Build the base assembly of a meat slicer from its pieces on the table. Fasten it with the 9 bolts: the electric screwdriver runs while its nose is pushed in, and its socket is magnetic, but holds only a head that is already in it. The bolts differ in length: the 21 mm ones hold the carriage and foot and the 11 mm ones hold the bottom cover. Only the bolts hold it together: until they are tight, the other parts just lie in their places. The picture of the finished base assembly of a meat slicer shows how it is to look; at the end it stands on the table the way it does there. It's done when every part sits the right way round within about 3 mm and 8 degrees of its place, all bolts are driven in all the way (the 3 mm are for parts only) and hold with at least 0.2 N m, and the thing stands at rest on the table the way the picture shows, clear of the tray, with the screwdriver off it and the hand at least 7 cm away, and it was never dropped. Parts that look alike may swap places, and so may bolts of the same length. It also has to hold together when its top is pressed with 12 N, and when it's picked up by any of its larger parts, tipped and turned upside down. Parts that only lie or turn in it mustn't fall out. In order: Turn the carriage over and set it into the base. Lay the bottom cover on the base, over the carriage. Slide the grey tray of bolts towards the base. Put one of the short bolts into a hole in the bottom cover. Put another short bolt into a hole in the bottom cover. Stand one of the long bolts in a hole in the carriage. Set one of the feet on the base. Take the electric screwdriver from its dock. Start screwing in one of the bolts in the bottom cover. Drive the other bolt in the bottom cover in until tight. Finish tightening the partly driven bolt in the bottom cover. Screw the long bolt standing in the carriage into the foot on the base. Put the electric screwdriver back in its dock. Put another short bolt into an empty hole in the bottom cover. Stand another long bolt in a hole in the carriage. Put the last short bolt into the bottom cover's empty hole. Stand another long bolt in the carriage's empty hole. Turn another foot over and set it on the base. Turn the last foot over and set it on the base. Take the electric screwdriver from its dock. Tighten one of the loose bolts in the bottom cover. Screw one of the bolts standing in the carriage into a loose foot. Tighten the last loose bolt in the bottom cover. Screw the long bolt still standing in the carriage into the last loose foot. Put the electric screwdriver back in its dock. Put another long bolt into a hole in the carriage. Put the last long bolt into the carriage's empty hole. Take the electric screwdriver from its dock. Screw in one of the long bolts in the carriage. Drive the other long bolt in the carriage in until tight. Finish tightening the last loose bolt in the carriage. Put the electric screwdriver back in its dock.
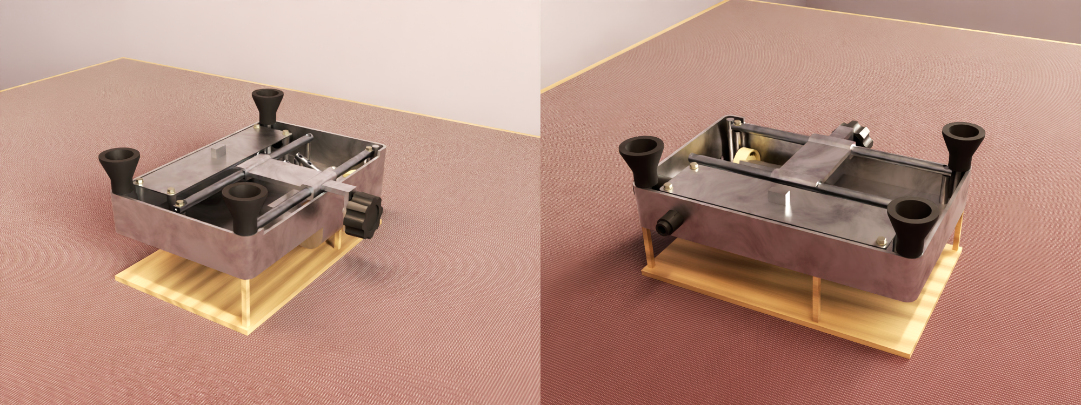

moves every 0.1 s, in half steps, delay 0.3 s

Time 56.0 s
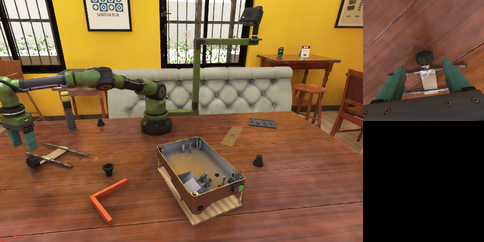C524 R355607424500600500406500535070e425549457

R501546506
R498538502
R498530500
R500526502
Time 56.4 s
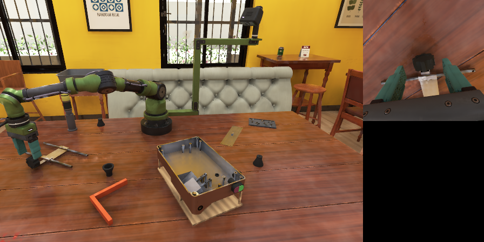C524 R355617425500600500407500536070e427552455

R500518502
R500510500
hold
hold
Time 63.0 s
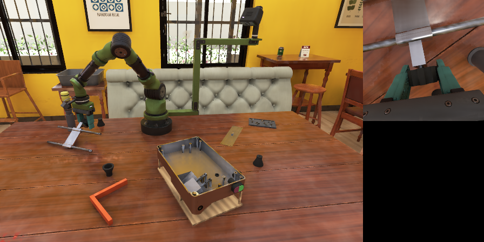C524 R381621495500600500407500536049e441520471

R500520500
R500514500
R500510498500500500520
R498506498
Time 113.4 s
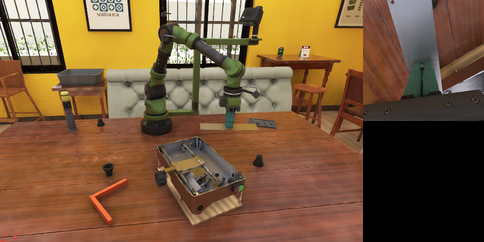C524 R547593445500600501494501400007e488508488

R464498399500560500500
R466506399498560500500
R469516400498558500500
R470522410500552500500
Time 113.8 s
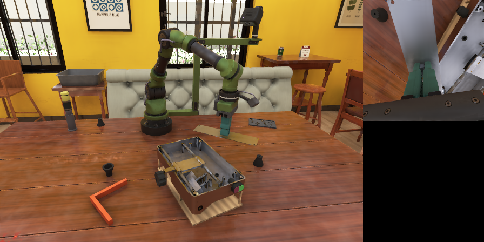C524 R539591422500600501449501414007e488513479

R473524424500546500500
R481522443498534500500
R487518462498522500500
R494508481498512500500
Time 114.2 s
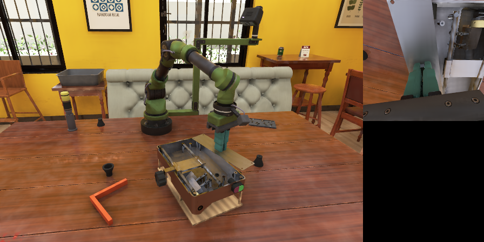C524 R532594402500600501418500443007e491522468

R499502494
hold
hold
hold
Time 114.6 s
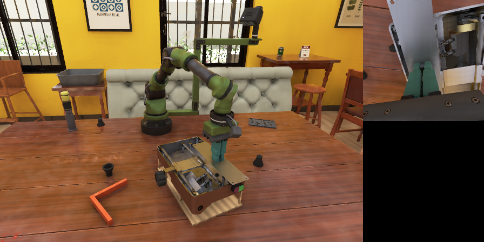C524 R529598394500600500410500457007e493528462

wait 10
R498500502
R498500511
R496502521
R491506538
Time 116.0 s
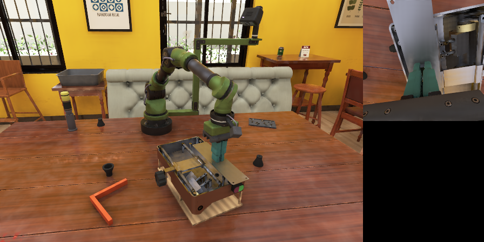C524 R529598395500600500410500456007e493528462

R487510549
R487512549e479466528
R490514545502500500500
R494514530
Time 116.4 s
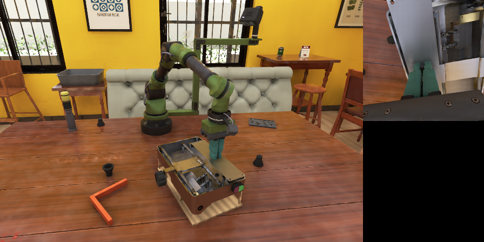C524 R528599401500600500410500456007e491524466

R497514515
R497512507
R498506502
R500502500
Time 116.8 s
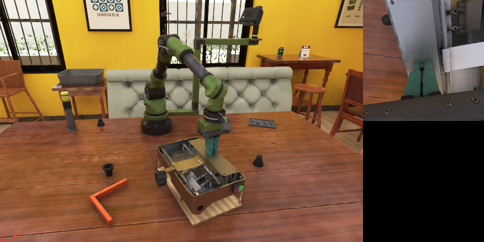C524 R526602409500600500410500456007e488518471

hold
hold
hold
hold
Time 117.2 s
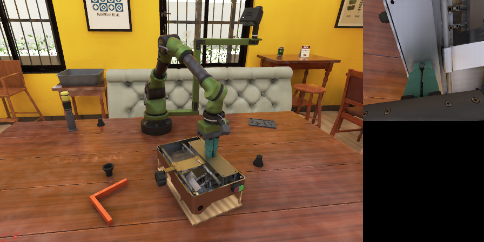C524 R526604410500600500410500456007e488518471

hold
R500500500
R500502500
R500506500500500500519
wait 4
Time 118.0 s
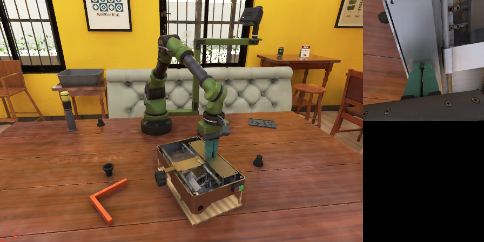C524 R526604409500600500410500456007e488518471

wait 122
R500496500
R500488502
R503476506500496500488
R511460514502490502500
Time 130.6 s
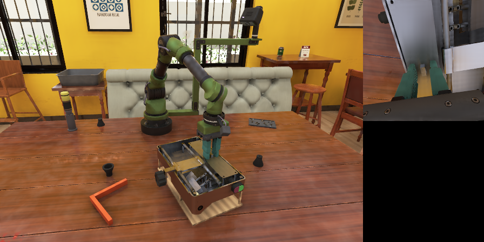C524 R526604409500600500410500456026e488518471

R523446526503482504500
R534436540503472506500
R544432551505464507500
R550436558505460507500
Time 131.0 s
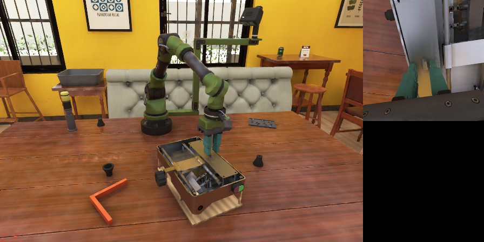C524 R527599411499600501412500453018e488517473

R553444565505456507500
R557454573505450507500
R558464578505448507500
R559472582505448507500
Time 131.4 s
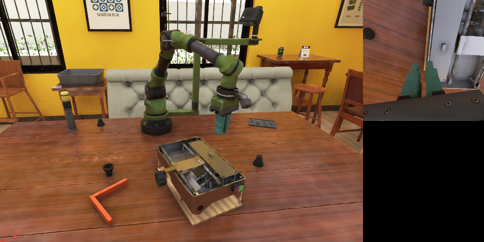C524 R536585422494600503427498432014e490514479

R559480584505448505500
R557488587505446503500
R557494587505446503500
R557498587505448503500
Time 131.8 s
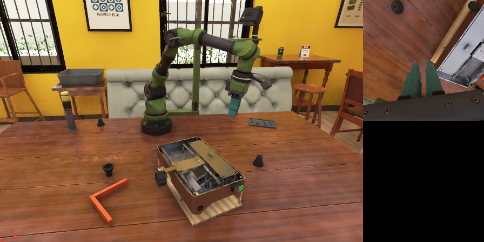C524 R549576439488599503459498409014e495513484

R555504587504448501500
R552512590504448501500e523508514
R550518592504450499500
R550522592504452499500
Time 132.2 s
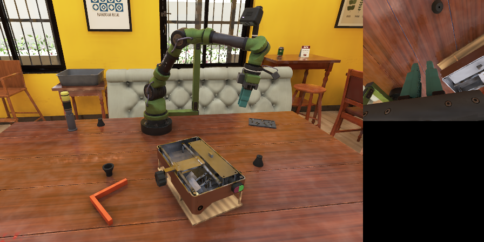C524 R563574458484599501499501400014e501513489

R548526591504452499500
R546530589506454497500
R544536591505456495500
R542542590505458495500e529522505
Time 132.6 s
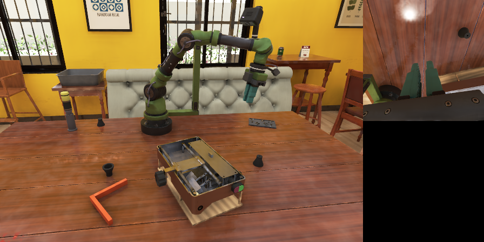C524 R574578478484599497538504407014e507515493

R537548589505458495500e533530494
R537552585505460493500e535534493
R534560583505462493500e539540492
R531566577505466493500e541546492
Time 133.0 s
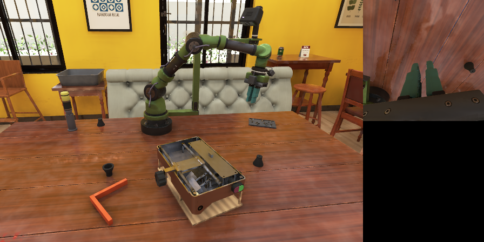C524 R584586498488599496567505426014e514519496

R528572572505470495500e542552494
R527578566505472495500e544558494
R524580561505474493500e540560496
R518572553505478493500e534556497
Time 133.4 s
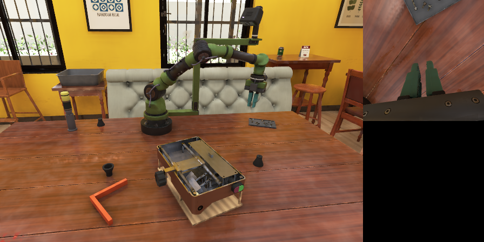C524 R592599516493600496586504449014e523528495

R514556542503482495500
R510538529502488498500e518538501
R507522515502494498500
R503510504
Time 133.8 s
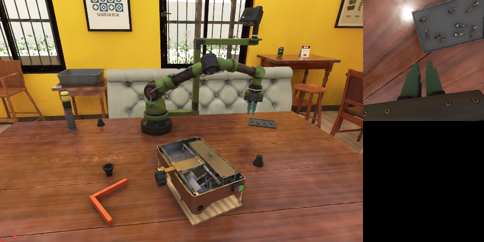C524 R597616530498600499595501467014e532542494

hold
hold
R500500500
hold
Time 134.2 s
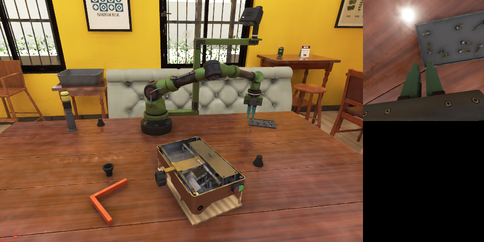C524 R599622534500600500596500473014e535547495

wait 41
R500500500500496500500
R502500500500488500500
R502500498500476500500
R504500497498460498500e501506496
R507500497498446498500
R507500497498432498500
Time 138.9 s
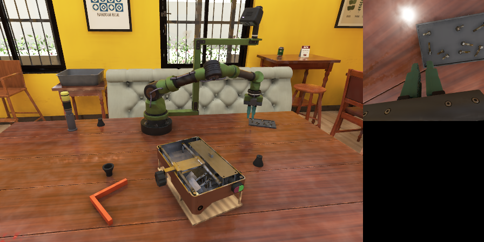C524 R599622534500600500597500477014e535547495

R507500497498426498500
R509500494498424498500
R509500494497424496500e501506494
R509500494497424496500
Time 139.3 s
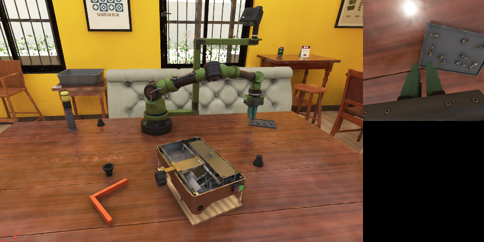C524 R600622533501600498598499517014e535548494

R509500496496424499500
R509500496496424499500
R507500497496422499500
R507500495494422499500e501506496
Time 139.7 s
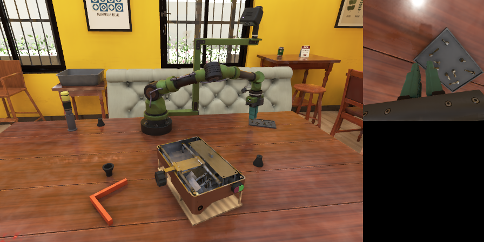C524 R602622532504600498572498569014e535548494

R509500496493424497500
R509500494494424499500
R507500495494424499500
R507500497494424499500
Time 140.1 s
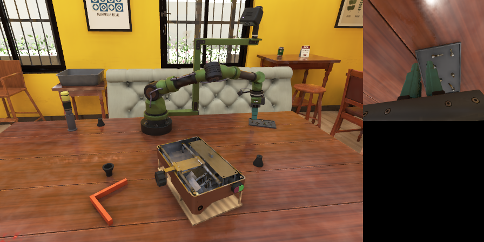C524 R604622531506600497521501598014e535549494

R509500496492424500500e502506498
R509498496491424498500
R509500494491424498500
R509500494490424500500
